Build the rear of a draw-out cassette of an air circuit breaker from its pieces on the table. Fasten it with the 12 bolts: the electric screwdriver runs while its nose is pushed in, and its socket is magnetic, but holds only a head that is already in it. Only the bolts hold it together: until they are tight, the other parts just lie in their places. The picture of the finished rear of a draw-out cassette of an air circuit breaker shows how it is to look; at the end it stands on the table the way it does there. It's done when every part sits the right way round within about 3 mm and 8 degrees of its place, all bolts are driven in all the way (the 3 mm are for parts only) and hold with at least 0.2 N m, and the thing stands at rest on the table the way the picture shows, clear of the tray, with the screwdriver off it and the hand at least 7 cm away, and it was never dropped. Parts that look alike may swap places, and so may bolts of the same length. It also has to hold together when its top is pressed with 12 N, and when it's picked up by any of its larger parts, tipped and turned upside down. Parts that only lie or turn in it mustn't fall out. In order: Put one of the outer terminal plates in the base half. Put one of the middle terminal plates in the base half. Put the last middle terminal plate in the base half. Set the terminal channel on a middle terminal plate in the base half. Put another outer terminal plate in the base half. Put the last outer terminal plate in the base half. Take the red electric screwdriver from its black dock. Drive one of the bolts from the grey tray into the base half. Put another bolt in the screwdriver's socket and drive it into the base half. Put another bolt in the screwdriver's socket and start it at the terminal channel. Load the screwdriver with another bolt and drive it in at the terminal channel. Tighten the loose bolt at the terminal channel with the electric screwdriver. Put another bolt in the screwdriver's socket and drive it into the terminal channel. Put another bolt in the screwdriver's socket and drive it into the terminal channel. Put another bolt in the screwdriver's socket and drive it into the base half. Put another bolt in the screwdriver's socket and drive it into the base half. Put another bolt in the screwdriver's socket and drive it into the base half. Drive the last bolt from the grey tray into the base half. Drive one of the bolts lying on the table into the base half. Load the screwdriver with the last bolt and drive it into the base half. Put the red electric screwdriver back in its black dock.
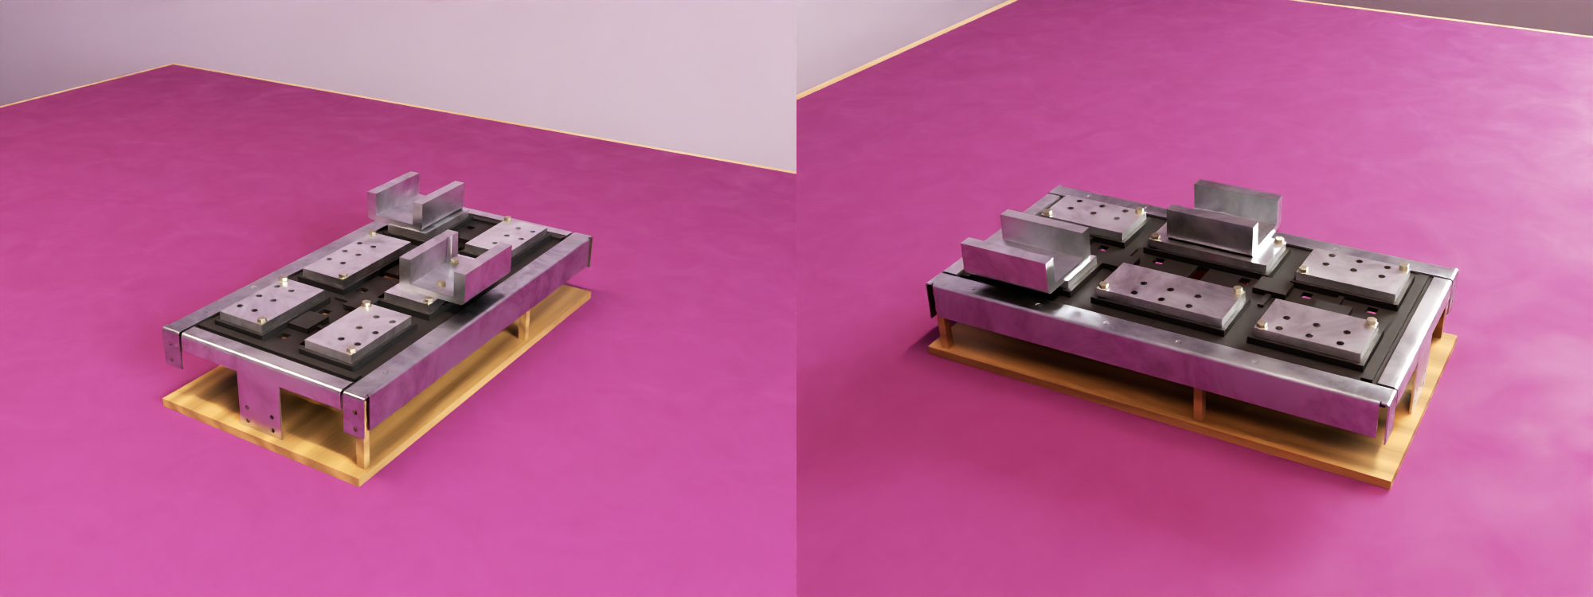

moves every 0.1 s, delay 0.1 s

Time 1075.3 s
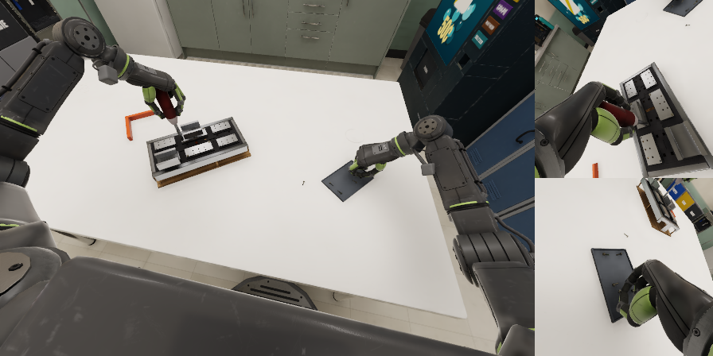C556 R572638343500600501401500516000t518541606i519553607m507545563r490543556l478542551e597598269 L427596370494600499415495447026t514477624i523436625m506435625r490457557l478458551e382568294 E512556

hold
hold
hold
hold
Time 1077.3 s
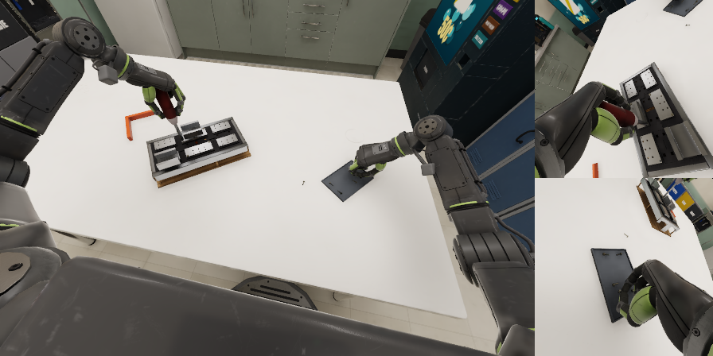C556 R572638343500600501401500516000t518541606i519553607m507545563r490543556l478542551e597598269 L427596370494600499415495447026t514477624i523436625m506435625r490457557l478458551e382568294 E512556

L501502499t502474492i498514496
L501503499t502473492m500513495
Rt499503499
L500503499
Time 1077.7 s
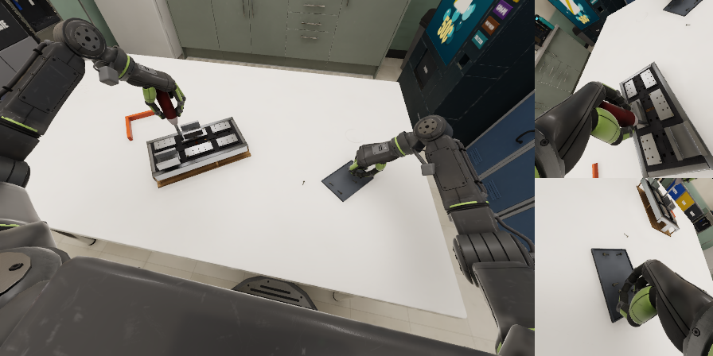C556 R572638343500600501401500516000t518541606i519553607m507545563r490543556l478542551e597598269 L427596370494600499415495447026t514476624i523436625m506435625r490457557l478458550e382568294 E512556

L500503499i498514495
Rt500503499 L500504499
hold
L500503499
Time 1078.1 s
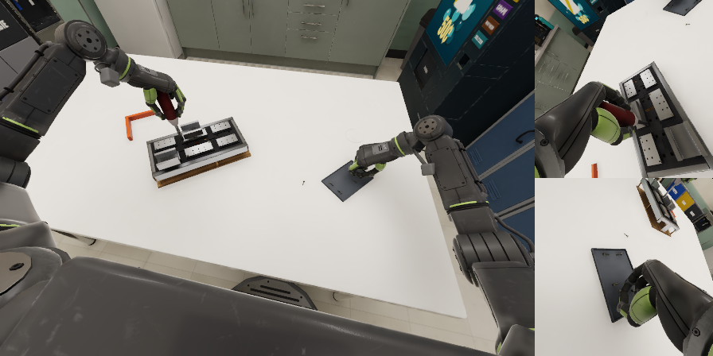C556 R572638343500600501401500516000t518541606i519554607m507545563r490543556l478542551e597598269 L427597370494600499415495447025t514476624i523437625m506435625r490457557l478458550e382569294 E512556

hold
L500503499
L500503499
L500504499
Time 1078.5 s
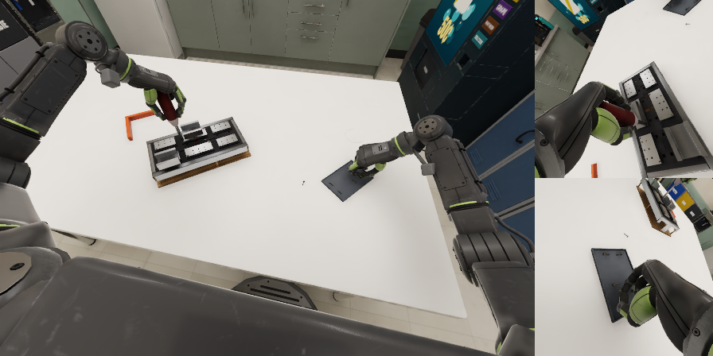C556 R572638343500600501401500516000t518541606i519554607m507545563r490543556l478542551e597598269 L427597370494600499415495447025t514476624i523437625m506435625r490457557l478458550e382569294 E512556

hold
hold
L500504499
hold
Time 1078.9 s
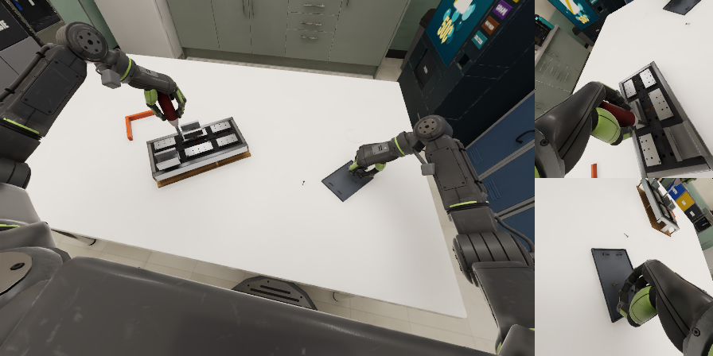C556 R572638343500600501401500516000t518541606i519554607m507545563r490543556l478542551e597598269 L427597370494600499415495447025t514476624i523437625m506435625r490457556l478458550e382569294 E512556

hold
L500504499
hold
hold
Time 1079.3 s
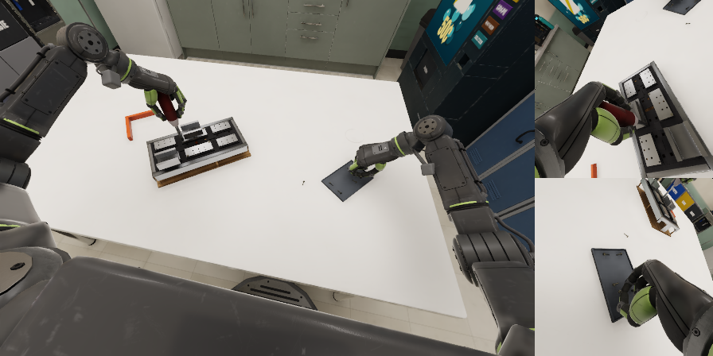C556 R572638343500600501401500516000t518541606i519554607m507545563r490543556l478542551e597598270 L427598370494600499415495447025t514477624i523437625m506435625r490457556l478458550e382569294 E512556

hold
Lt503473491
hold
hold
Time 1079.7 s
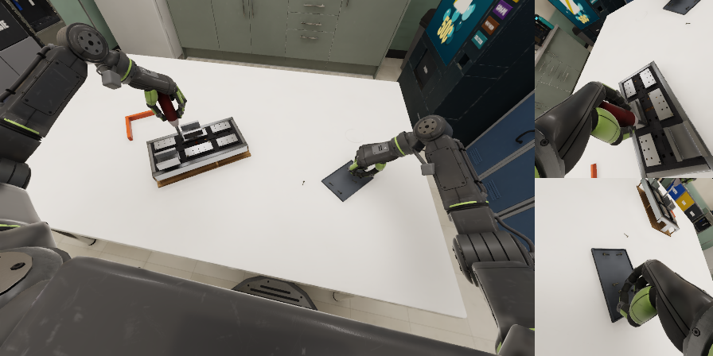C556 R572638343500600501401500516000t518541606i519554607m507545563r490543556l478542551e597598270 L427598371494600499415495447025t514477624i523437625m506435625r490457556l478458550e382569294 E512556

hold
L500504499m499512495
hold
Lt502473492
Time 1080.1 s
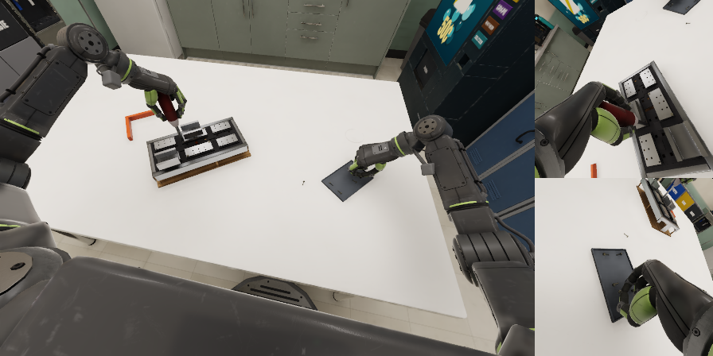C556 R572638343500600501401500516000t518541606i519554607m507545563r490543556l478542551e597598269 L427598371494600499415495447025t515476624i523437625m506435625r490457556l478458550e382569294 E512556

L500504499
hold
L500504499
hold
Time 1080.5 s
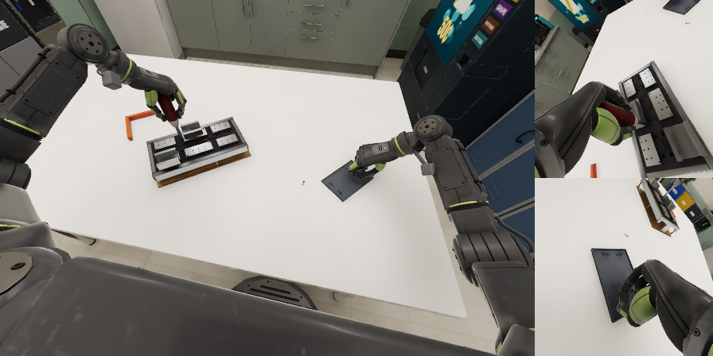C556 R572638343500600501401500516000t518541606i519554607m507545563r490543556l478542551e597598270 L427598371494600499415495447025t515476624i523437625m506435625r490457556l478458550e382569294 E512556

L500504499
hold
hold
Le502508500
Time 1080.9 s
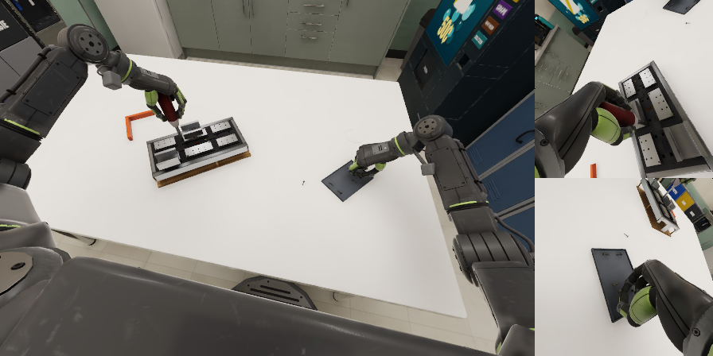C556 R572638343500600501401500516000t518541606i519554607m507545563r490543556l478542551e597598270 L427598371494600499415495447025t515476624i523437625m506435625r490457556l478458550e382569294 E512556

Lt498473491m500510495
Lt495473492
L501504499i499514495
L501505499
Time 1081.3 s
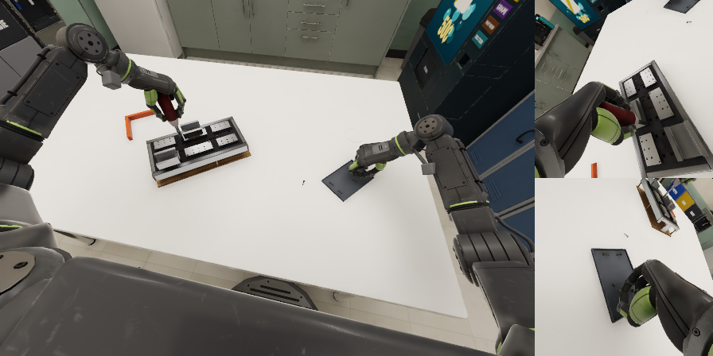C556 R572638343500600501401500516000t518541606i519554607m507545563r490543556l478542551e597598269 L427598371494600499416495446025t517476624i523436625m505436624r490456556l478458550e382570294 E512556

Lt497473491
L501504498500500499500
Lm501510496
L501505499t497473491
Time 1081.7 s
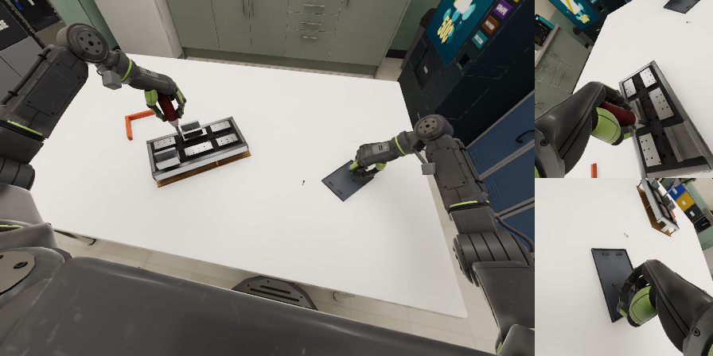C556 R572638343500600501401500516000t518541606i519554607m507545563r490543556l478542551e597598270 L427598371495600500416495446025t517477624i524437625m505436624r490456556l478458550e382570294 E512556

hold
hold
Lt496473492
Li498513496e503508501
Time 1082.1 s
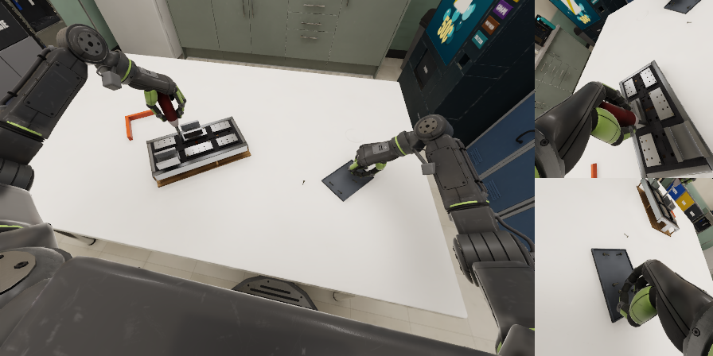C556 R572638343500600501401500516000t518541606i519554607m507545563r490543556l478542551e597598270 L427598371495600500416495446025t517477624i524437625m506436624r490456556l478458550e382570294 E512556

hold
hold
hold
Lt497474492i498512496m500509496
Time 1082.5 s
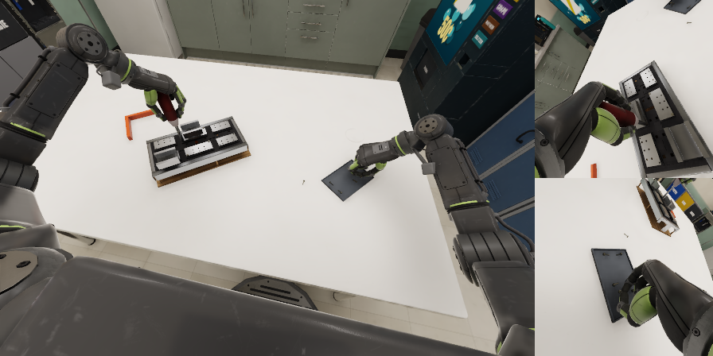C556 R572637343500600501401500516000t518541606i519554607m507545563r490543556l478542551e597598270 L427598371495600500416495446025t516477624i524437625m506436624r490456556l478458550e383572294 E512556

L501502499t496477493i498510496m500508497
L501500499t496481495i499508497m500506497
L501500499t498492499i500504499m500503499
L501500499t500501500i501500500m500499500
Lt500503500i500497500m500498500
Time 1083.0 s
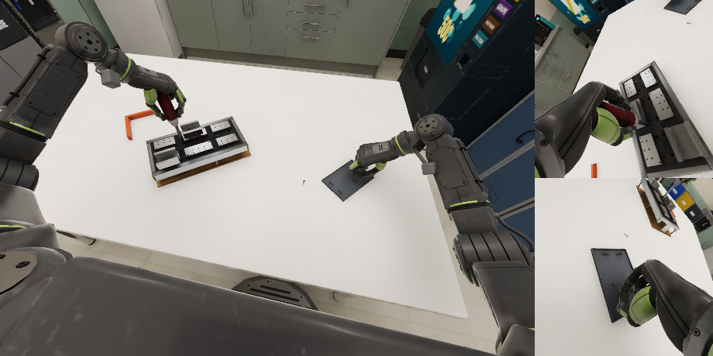C556 R572637343500600501401500516000t518541606i519554607m507545563r490543556l478542551e597597269 L427597371495600499416495446027t516478624i524436625m506436625r490456556l478458550e383571294 E512556

Lt500504500i500496500m500496500
hold
hold
Lm500499500
Lr500499500
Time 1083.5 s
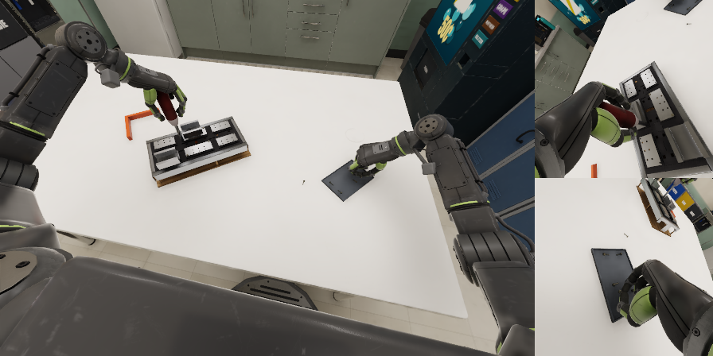C556 R572637343500600501401500516000t518541606i519554607m507545563r490543556l478542551e597598269 L428597371495600499416496447035t516482624i524432625m506431625r490457556l478458550e383571294 E512556

hold
L500501500499500501500
Rt501503499 L499502500t499500499
L499502499499500500500
hold
L500501499
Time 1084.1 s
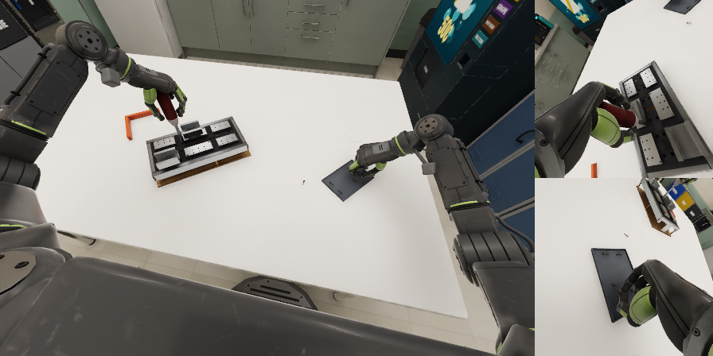C556 R572637343500600501401500516000t518541606i519553607m507545563r490543556l478542551e597598269 L427597371495600498416495447035t516482624i524432625m506431625r490456556l478458550e384571295 E512556

Lt499501501i499503501m500502501r500503508l501502506
Lt499500501i499504500m500504501r500504510l501503509
Li500505500
Lt500499500i500506500m500505500
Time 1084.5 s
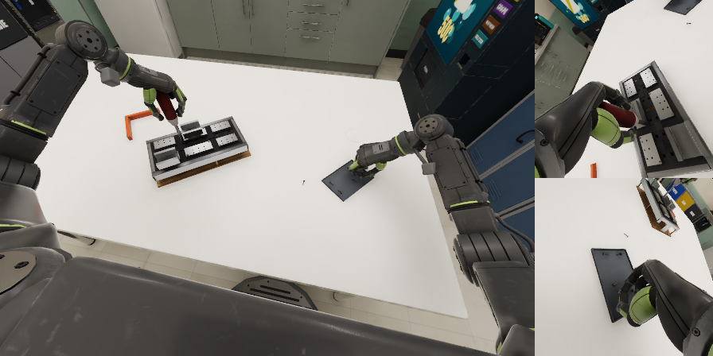C556 R572637343500600501401500516000t518541606i519553607m507545563r490543556l478542551e597598269 L427597371495600498416495447036t515483624i524433626m506432625r490458560l479459553e384571295 E512556

Lt500498500i500501500m500501500
Lt500491499i499503499m500503499r500500499
Lt501485498i499506497m500506497r500500497l500500498
Lt501481497i499509497m499509496
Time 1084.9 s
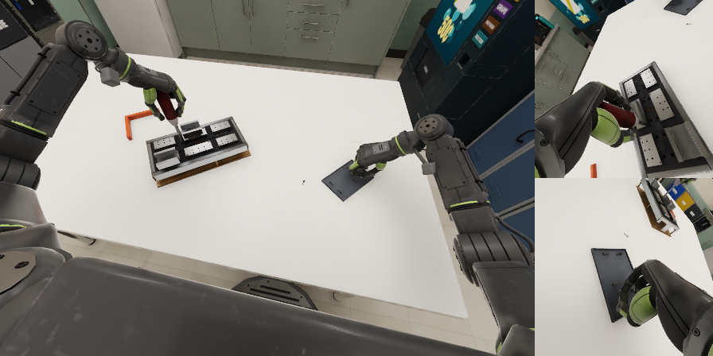C556 R572637343500600501401500516000t518541606i519553607m507545563r490543556l478542551e597598269 L427597371495600498416495447029t515480624i524436626m506435626r490460566l479461559e384571295 E512556

Lt501486497i499509497r500500497l501500497
Rt500503499 Lr500500497l501499497
hold
Lr500500497l500500498
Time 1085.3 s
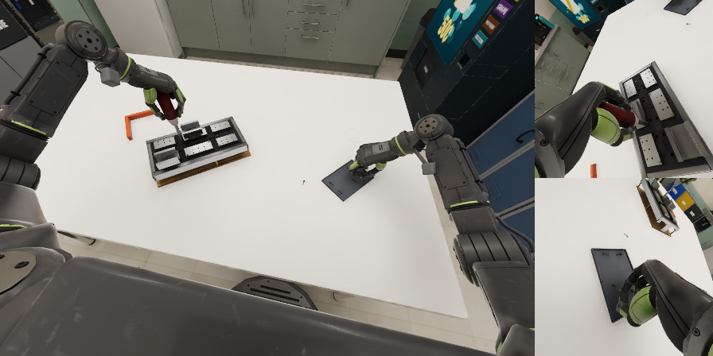C556 R572637343500600501401500516000t518541606i519553607m507545563r490543556l478542551e597598269 L427597371495600498416495447026t515478624i524437625m506436625r490460562l479460556e384571295 E512556

Lr500500497l500500498
Ll500500498
Lr500499497l500499498
Ll500499498
Lr500499498
Lr500499498
Lt500487497l500499499
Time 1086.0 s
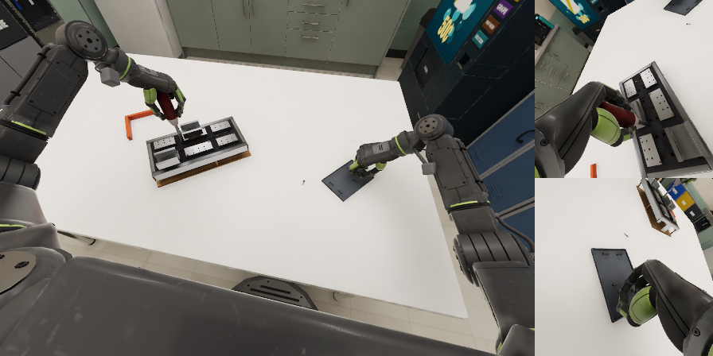C556 R572637343500600501401500516000t518541606i519553607m507545563r490543556l478542551e597598269 L427597371495600498416495447026t515478624i524437625m506436625r490459557l479459552e384571295 E512556

hold
Lr500499499
Lm500508497
Lr500499499
Li498509497r500499499
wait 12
Lt500487498
hold
hold
hold
hold
hold
hold
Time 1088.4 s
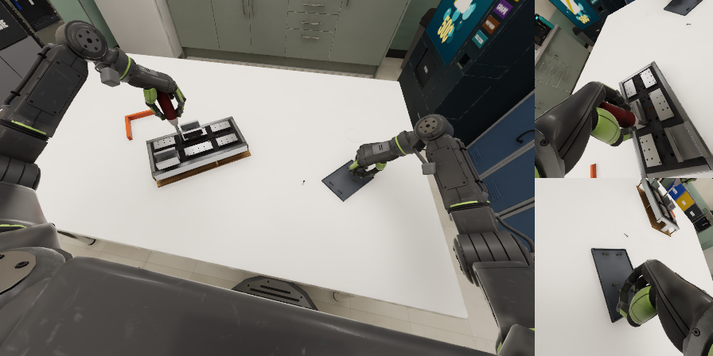C556 R572637343500600501401500516000t518541606i519553607m507545563r490543556l478542551e597598269 L427597371495600498416495447026t515478624i523437625m506436625r490458557l478458551e384571295 E512556

hold
hold
hold
hold
hold
Lt499487497
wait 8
R499498499499500501500
R498495499499501502500 L499500499
R496492499499502504500 L500499499
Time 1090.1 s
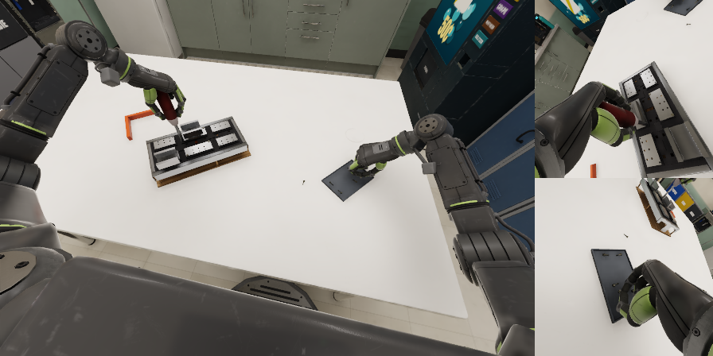C556 R572637343499600500401499516000t518541606i519553607m507545563r490543556l478542551e597597270 L427597371495600498416495447026t515478624i523437625m506436625r490458557l478458551e384571295 E512556

R493490499497504507500 L500498499500500500500
R490487499495506510500 L500496499
R490486500493508512500 L501493499501500500500
R490487499492509513500 L501487499
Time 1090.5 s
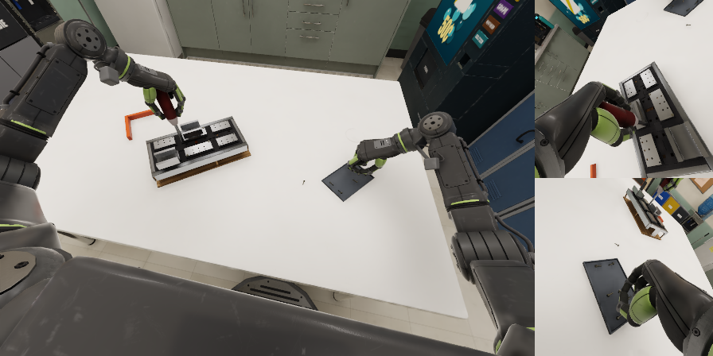C556 R569633343490599496403491522000t518541606i519553607m507545563r490543556l478542551e596598270 L427597371495600498416495447026t514478624i523437625m506436625r490458557l478458551e384571295 E512556

R489487499492509513500 L501479499
R489488499492508513500 L504474497
R488490499491508514500 L511474495500500499500t500486497
R487491499491509513500 L518475493500501498500
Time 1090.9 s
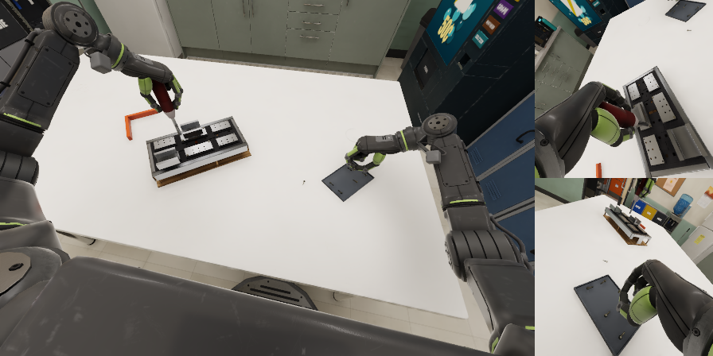C556 R563627343467593486411475538000t518541606i519553607m507545563r490543556l478542551e594599271 L428589370496600499416496446026t514478624i523437625m506436625r490457557l478458551e384569296 E512556

R486490499490508513500 L528476491500501498500
R487490498490508513500 L534477489500501497500
R487490498490508512500 L538478488500501496500
R485490498489507512500 L539479487500501496500
